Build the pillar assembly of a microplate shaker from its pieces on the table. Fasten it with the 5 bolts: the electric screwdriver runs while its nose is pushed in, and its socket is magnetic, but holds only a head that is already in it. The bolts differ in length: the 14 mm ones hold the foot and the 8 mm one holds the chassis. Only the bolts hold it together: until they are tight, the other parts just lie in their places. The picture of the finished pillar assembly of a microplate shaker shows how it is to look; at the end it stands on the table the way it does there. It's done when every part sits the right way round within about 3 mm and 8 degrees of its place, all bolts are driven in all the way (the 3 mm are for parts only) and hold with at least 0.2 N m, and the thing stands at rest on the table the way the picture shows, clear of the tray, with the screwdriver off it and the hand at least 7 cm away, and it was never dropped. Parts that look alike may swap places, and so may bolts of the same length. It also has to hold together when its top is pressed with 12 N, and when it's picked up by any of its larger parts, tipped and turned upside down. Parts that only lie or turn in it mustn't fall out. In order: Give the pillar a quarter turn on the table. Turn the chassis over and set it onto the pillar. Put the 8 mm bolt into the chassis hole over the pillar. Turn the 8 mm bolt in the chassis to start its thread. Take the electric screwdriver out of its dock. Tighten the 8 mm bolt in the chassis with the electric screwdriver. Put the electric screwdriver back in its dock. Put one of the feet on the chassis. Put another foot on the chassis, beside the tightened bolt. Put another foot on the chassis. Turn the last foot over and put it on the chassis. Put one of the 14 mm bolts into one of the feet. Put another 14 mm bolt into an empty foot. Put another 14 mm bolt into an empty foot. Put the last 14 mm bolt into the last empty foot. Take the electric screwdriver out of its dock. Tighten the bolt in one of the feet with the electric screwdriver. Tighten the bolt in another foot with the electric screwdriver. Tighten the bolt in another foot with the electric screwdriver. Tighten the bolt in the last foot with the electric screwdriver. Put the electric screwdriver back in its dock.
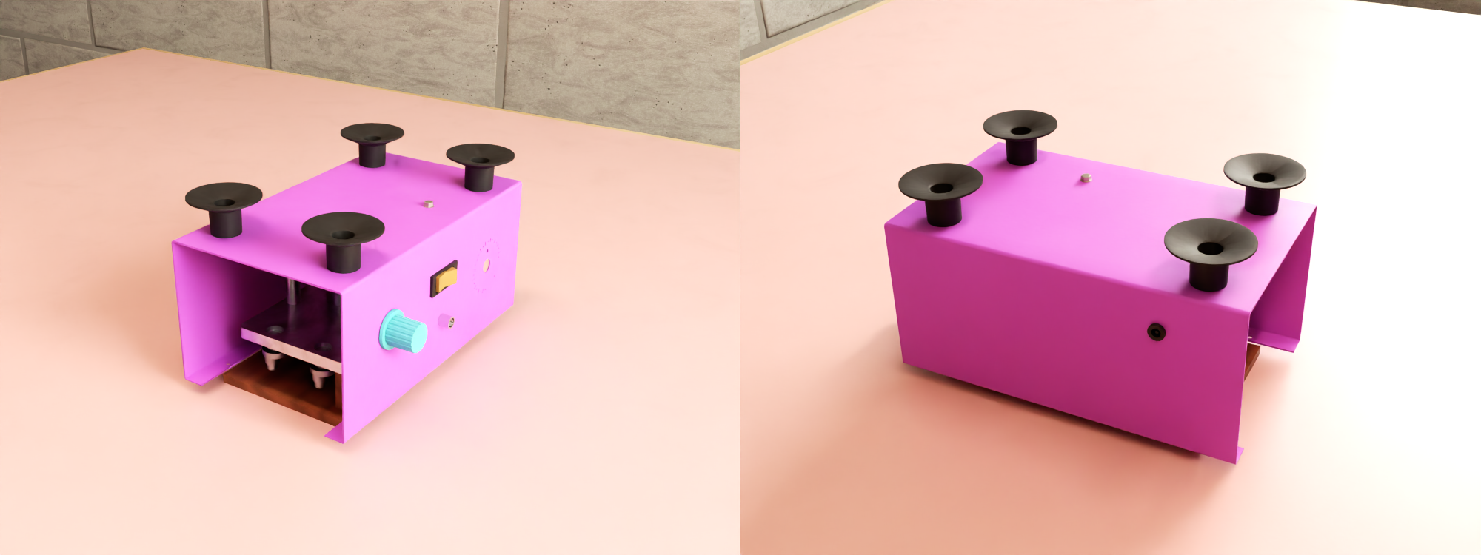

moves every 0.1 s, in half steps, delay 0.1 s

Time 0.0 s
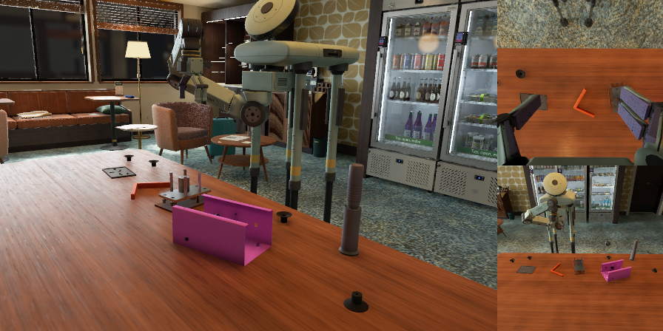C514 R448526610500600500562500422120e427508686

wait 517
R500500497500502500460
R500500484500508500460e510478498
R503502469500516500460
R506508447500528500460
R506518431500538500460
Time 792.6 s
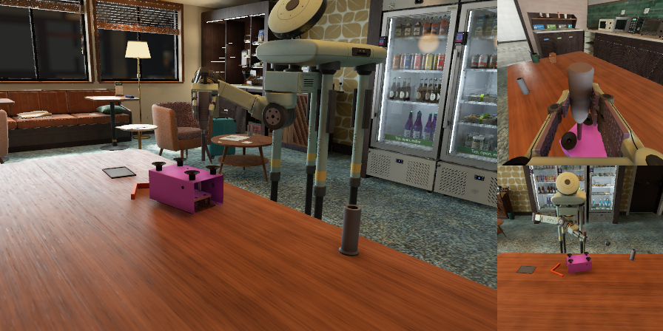C514 R467529542505534406400499494031e455514689

R518506500500494500500
R521508503500494500500
R524510502500492500500
R523510501500492500500
R518510500500494500500
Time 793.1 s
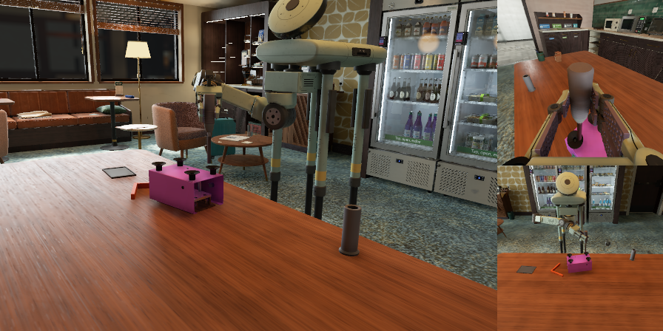C514 R472531542511534407401499488031e454516689

R513508500500496500500
R508508499
R503506500
R502506501
hold
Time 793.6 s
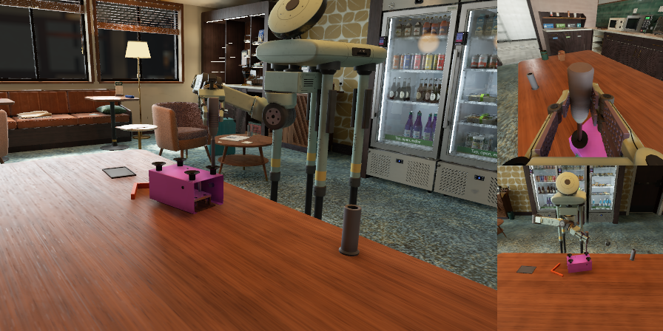C514 R474533542513534407401499486031e453518688

hold
R500500500
hold
hold
R500498500
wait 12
R500500500
R500502500
R500504500
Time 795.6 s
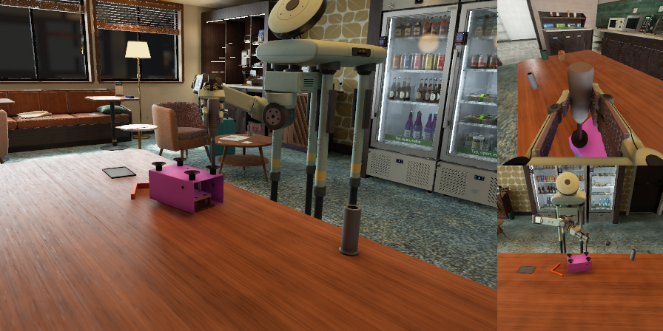C514 R474534542513534407401499486031e453518688

R500504500
R500504500
hold
R500502500
hold
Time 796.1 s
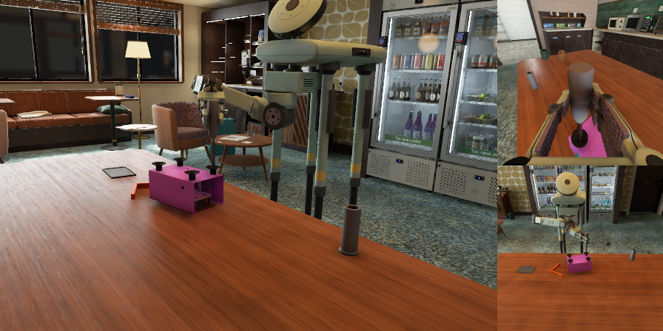C514 R474535542513534407401499486031e453518688

R500502500
hold
hold
hold
hold
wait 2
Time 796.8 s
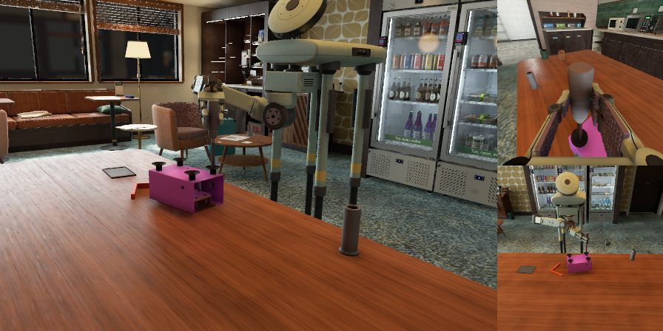C514 R474535542513534407401499486031e453519688

hold
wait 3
R498500499
R498496499
R500496497
hold
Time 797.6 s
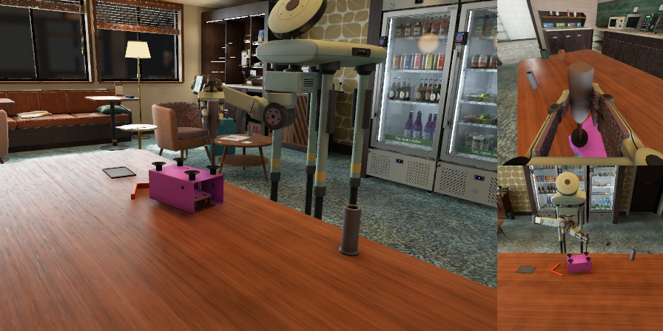C514 R474535542513535407401500486031e453519688

R501496498
R503498500
R503498503
R502498504
R499498504
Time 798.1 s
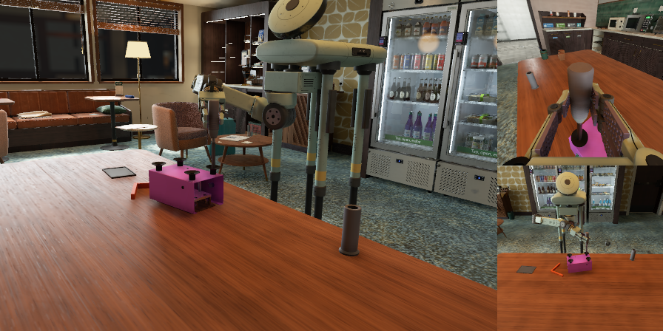C514 R475535541513534407401499486031e453518688

R497500503
R496500502
R496498499
R497498497
R500498497
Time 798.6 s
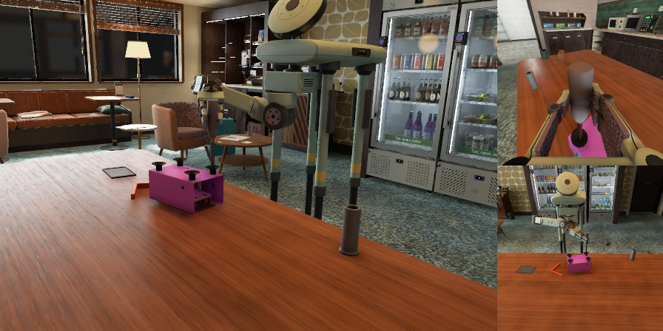C514 R474535542513534407401499486031e453519688

R503498497
hold
R503498500
R503500503
hold
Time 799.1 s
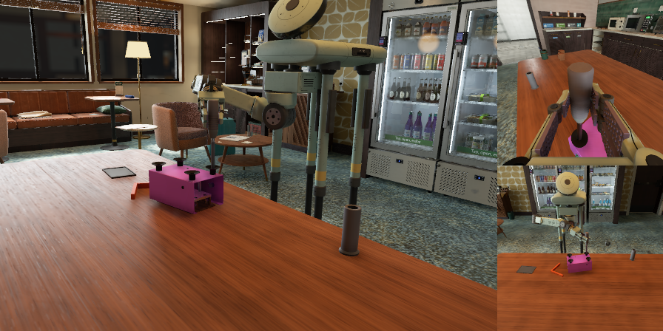C514 R474535541513534407401499486031e453518688

R500500503
hold
R499498502
hold
hold
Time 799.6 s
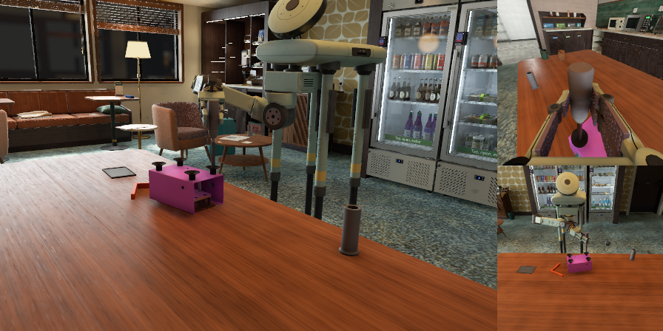C514 R474535542513534407401499486031e453518688

hold
hold
hold
hold
hold
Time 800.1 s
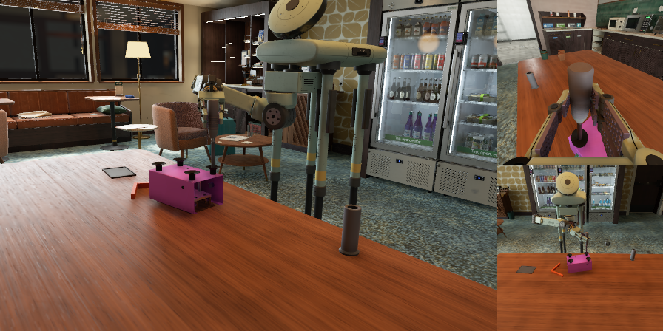C514 R474535542513534407401499486031e453519688

hold
hold
hold
hold
hold
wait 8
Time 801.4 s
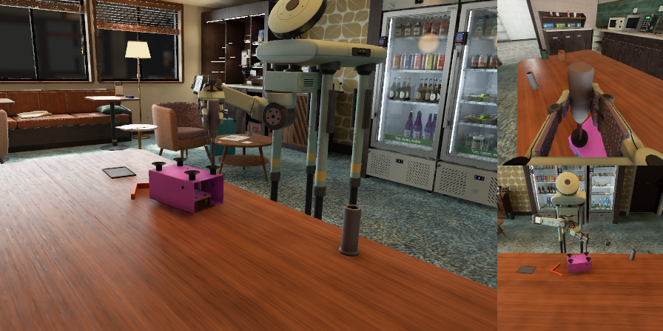C514 R474535542513534407401499486031e453518688

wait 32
R500498500
R500496500
R500494500
R500492500
R500488500
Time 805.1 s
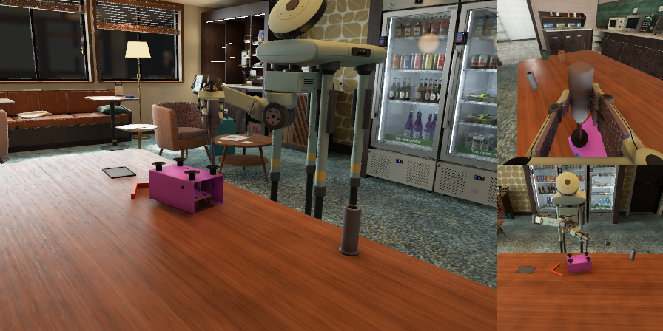C514 R474534542513534407401499486031e453518688

R500484500
R500480497
R498478493
R493480478
R487486463
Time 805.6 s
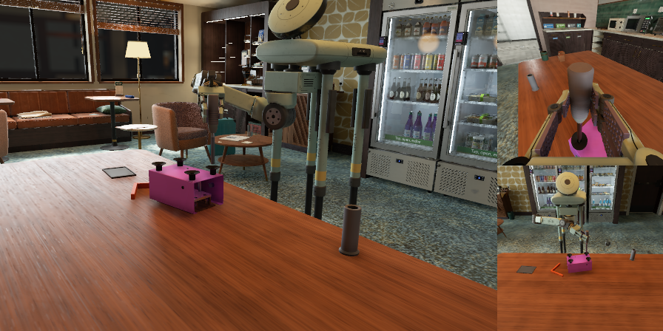C514 R474530541513535407401499486031e453518687

R482496450
R479502445499502502500
R479506453
R483508467
R489506482
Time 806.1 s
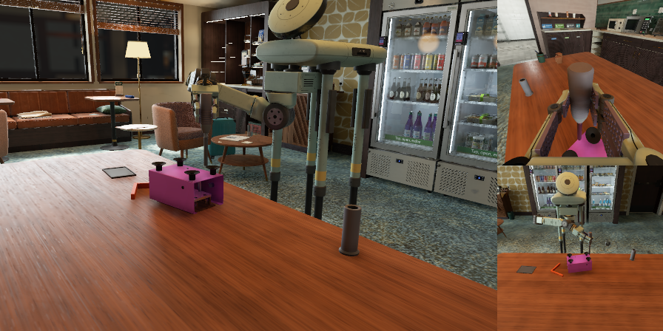C514 R470530529512534407401499486031e449516675

hold
hold
hold
hold
hold
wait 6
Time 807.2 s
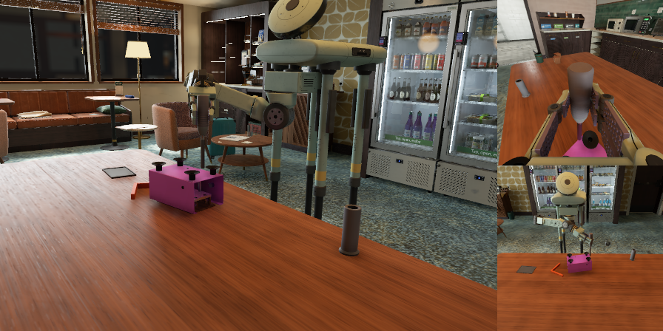C514 R468530526512534407401499487031e449516673

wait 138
R500500503500494500500
R502500510500488500500
R506500518500478500500
R510500525500468500500
R513502527500462500500
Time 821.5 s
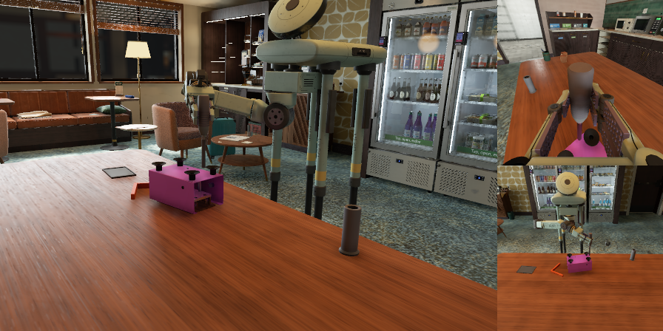C514 R469531529522535409403499476031e446526673

R512502529500460500500
R512502529498458499500
R512502529498460499500
R513502527500460500500
R513502527502462501500
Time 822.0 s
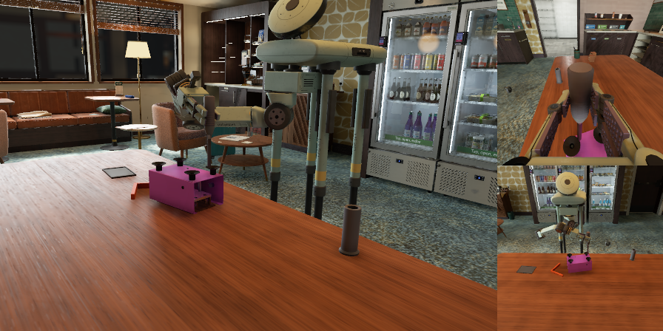C514 R472531537553534422417499444031e443549666

R509502523500468500500
R507504519500474500500
R504506511500484500500
R503508503
R500508500
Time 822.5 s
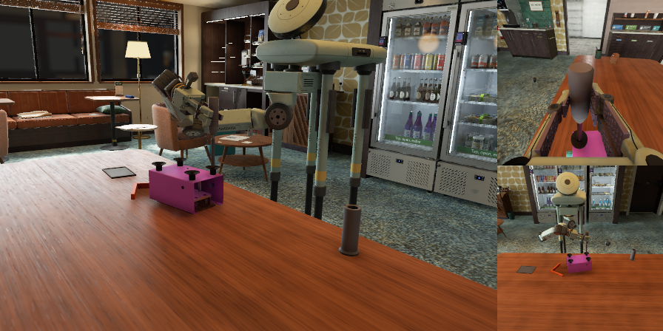C514 R474533541569534436432499427031e443555659

hold
hold
R500500500
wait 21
R499498502
R499498502498500499500
R499498502
hold
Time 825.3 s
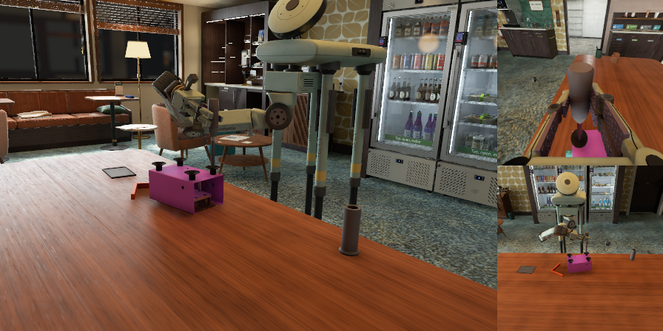C514 R474534541569534436432499427031e443556659

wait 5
R500502500
R500504500
R500506500
R499504502
hold
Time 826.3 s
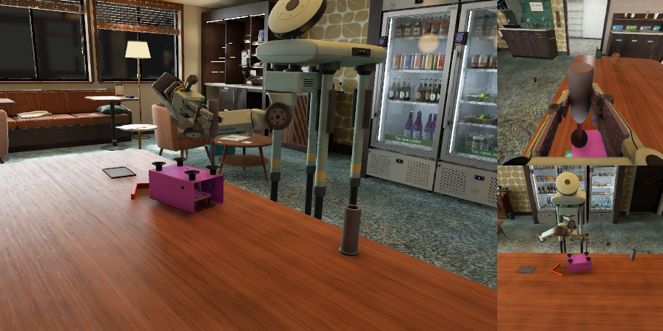C514 R474535541569534436432499427031e443557660

R500502500
hold
hold
R502500501
R500500503
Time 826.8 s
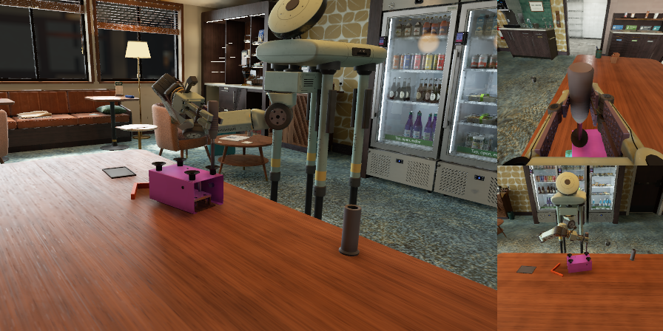C514 R474535541569534436432499427031e443557660

hold
hold
hold
R502500501
hold
hold
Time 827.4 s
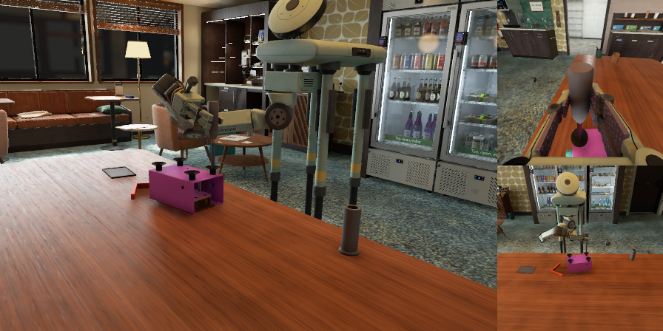C514 R474536542569534436432499427031e443557660

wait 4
R500500500
hold
R500502500
R500504500
hold
R500506500
R500508500
R500508500
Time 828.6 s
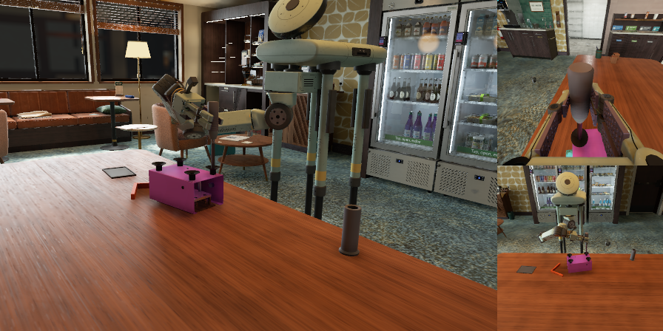C514 R474536542569534436432499427031e443558660

R500508500
R500510500
hold
hold
R501508498
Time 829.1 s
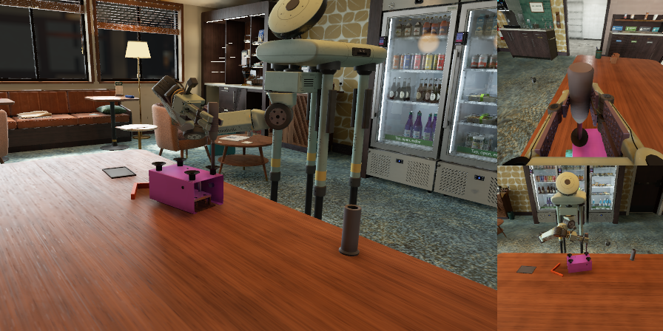C514 R474536542569533435432498427031e444559661

hold
hold
hold
hold
R501508498
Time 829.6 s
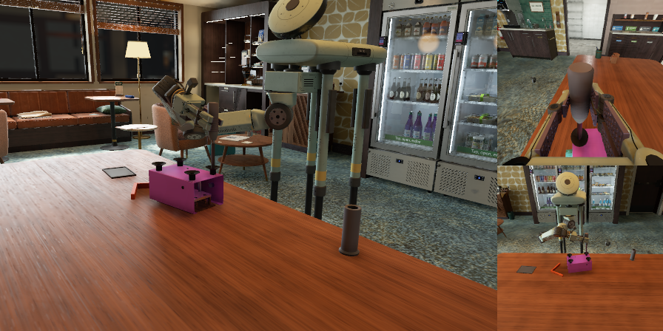C514 R474537542569533435432498427031e444559661

hold
R500510500
hold
hold
hold
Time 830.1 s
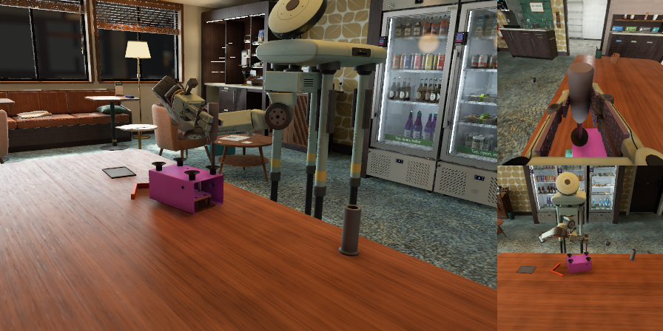C514 R474537542569533435432498427031e444559661

hold
hold
hold
hold
hold
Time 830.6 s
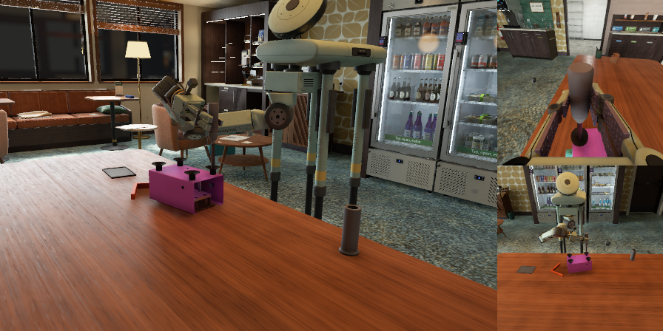C514 R474537542569533435432498427031e444559661

R501510498
hold
hold
hold
hold
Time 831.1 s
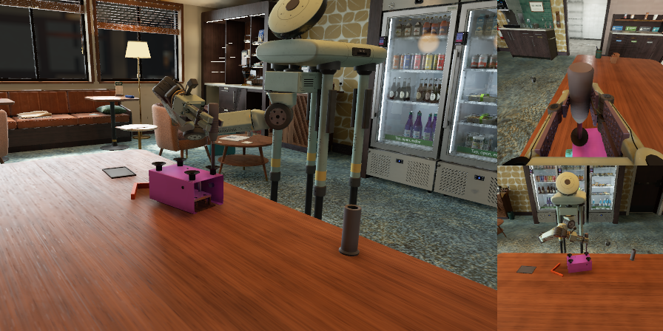C514 R474537542569533435432498427031e444559661

hold
hold
R500510497
hold
hold
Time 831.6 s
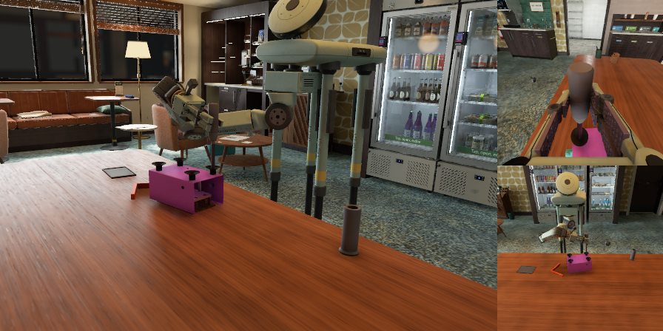C514 R474537542569533435432498427031e444559661

hold
hold
R500510500
hold
hold
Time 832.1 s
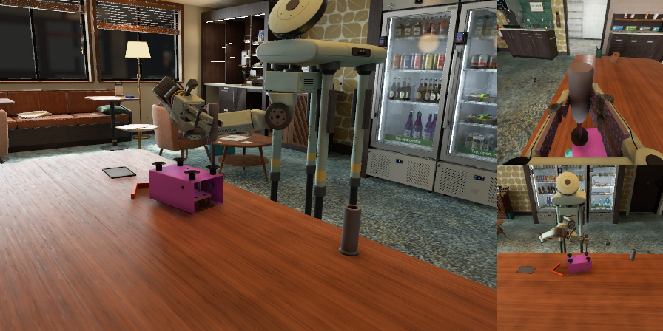C514 R474537542569533435432499427031e444559661

hold
hold
R501510498
hold
hold
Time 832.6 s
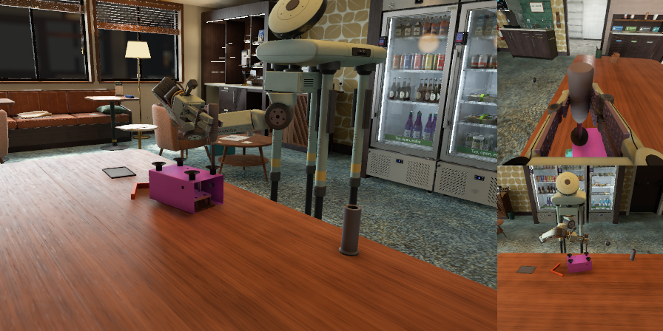C514 R474538542569533435432498427031e444559661

hold
hold
hold
R501510498
hold
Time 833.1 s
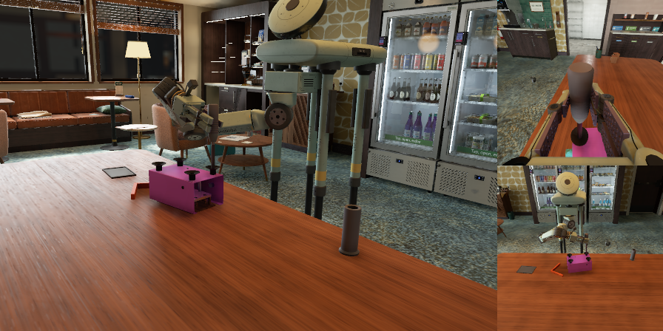C514 R474538542569533435432498427031e444559661

hold
hold
hold
hold
hold
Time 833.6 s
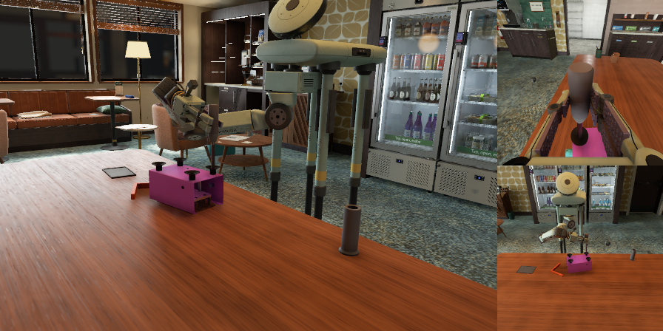C514 R474538542569533435432498427031e444559661

R500510497
hold
hold
hold
hold
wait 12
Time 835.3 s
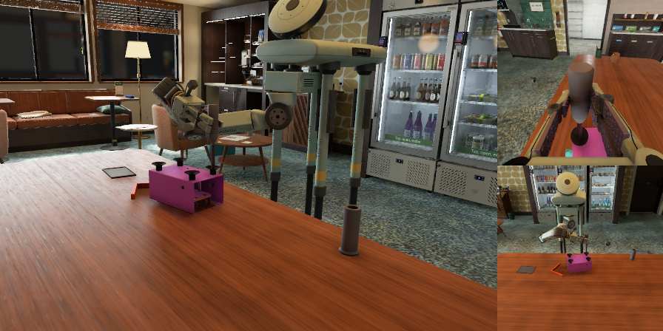C514 R474538542569533435432499427031e444560661

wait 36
R500508500
R500504500
R500498500
R501492498
R498486499
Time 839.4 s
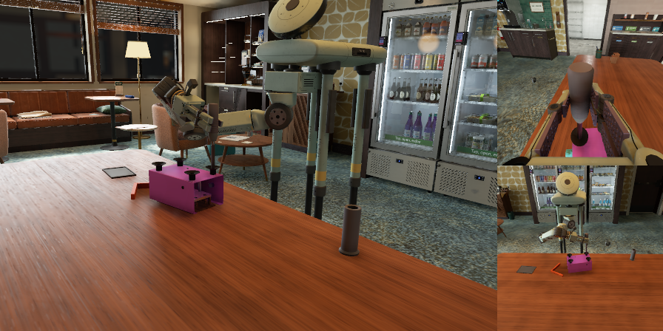C514 R474537542569533435432499427031e444559661

R497474500
R486464504500498500500
R474468506
R451474508500494500500
R433480511500490500500
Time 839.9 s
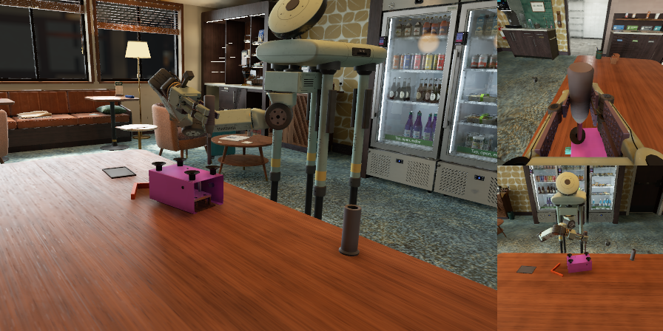C514 R470531543570534437433499426031e443555659

R416488512500486500500
R403498514500484500500
R403504514500484500500
R413508512500488500500
R433510511500492500500
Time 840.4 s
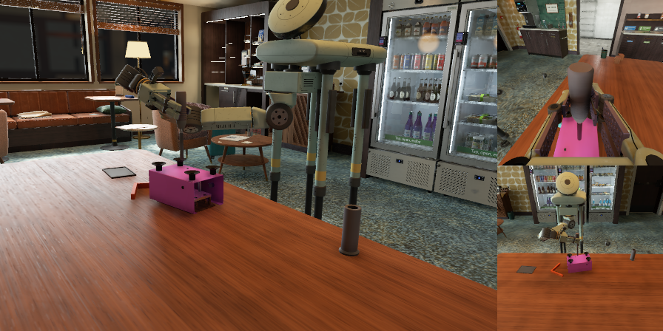C514 R447529546577534446443499418031e442550649

R452510509502494501500
R472508505
hold
hold
R500498500
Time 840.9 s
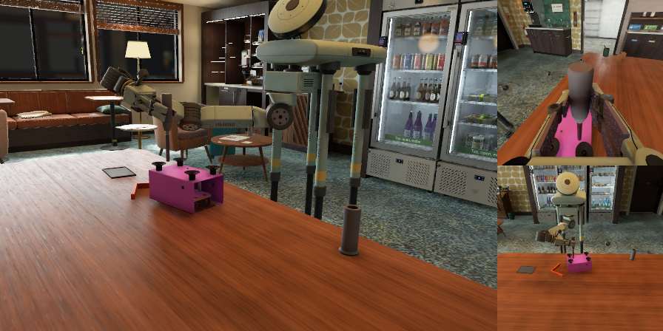C514 R439531548579535450446500416031e442546643

hold
hold
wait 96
R499498502500506500500
R496498502500512500500
R493498502498522499500
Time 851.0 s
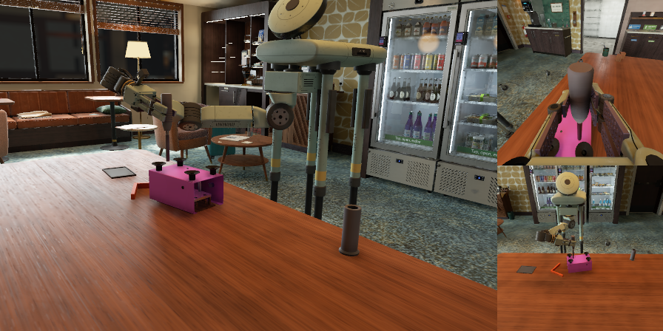C514 R438531548578535448445500417031e442546644

R490500502498530499500
R489500504500536500500e501518575
R489498504500538500500
R487498502500538500500
R486498504498538499500
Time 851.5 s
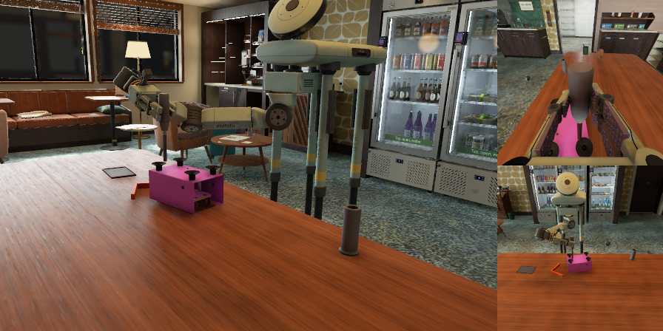C514 R436531548562535429425499434031e442550659

R488498505497538500500
R488498505500538500500
R488498505500538500500
R488498505500536500500
R490500505499528502500
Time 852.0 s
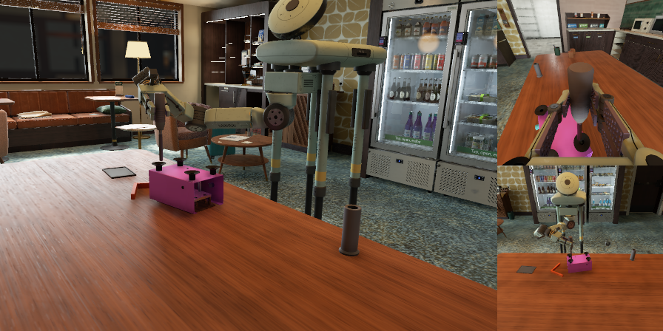C514 R433531549534535413407499463031e445551675

R495502503499518502500
R497506503498510499500
R499506502
R499506502500500500500
R500504500
